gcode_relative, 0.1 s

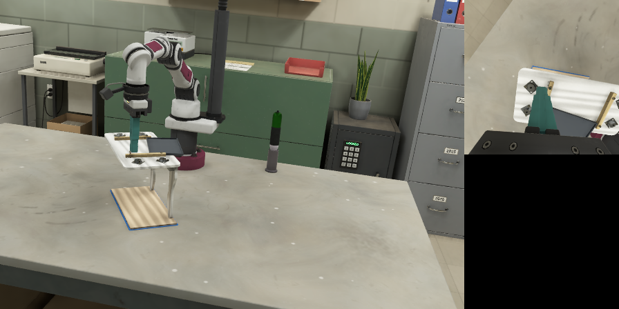R 537 6 226, -1 -1 -100, -77 -64 1, 0. Camera 1778 473 669, -94 -15 -32, -19 98 9

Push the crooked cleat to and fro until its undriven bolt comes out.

G91 G1 X0.0 Y0.0 Z-4.0
